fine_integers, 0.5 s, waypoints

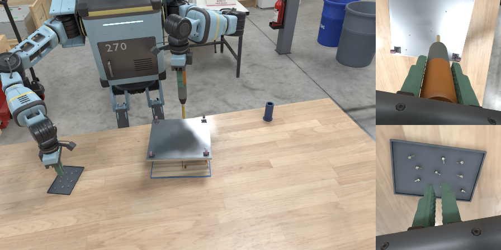R 537 -330 60, 0 0 -100, 100 4 0, 10. L 479 189 364, 0 0 -100, -96 29 0, 34. Base. Camera 1445 56 927, -77 12 -62, 18 98 -4
53680,-32956,6046,-21788,-22613,-26,1013,47923,18900,36361,18767,-25177,-11,3444,0,0,0

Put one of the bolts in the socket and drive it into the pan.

54127,-33082,2849,-16513,-26706,20,1013,47889,18887,36521,18784,-25189,6,89,10,8,0
